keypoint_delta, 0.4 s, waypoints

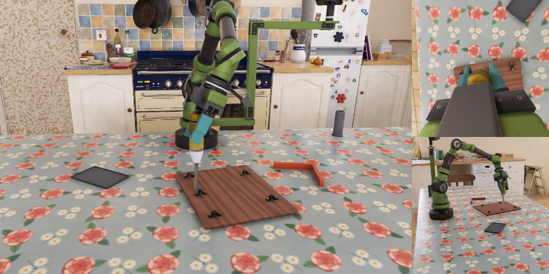R -29 256 804, -42 89 -18, -31 4 95, 41. Camera 433, 0 31 95, 100 -1 0

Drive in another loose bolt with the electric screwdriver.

R497500510490501530514499454
